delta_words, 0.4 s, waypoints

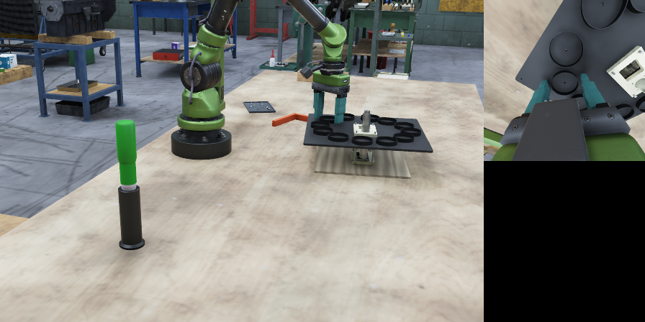R 248 404 1538, 0 100 0, 67 0 -74, 63. Camera 504, 0 33 94, 100 -1 0

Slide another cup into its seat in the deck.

R right 8 up 20 away 1 cw 3
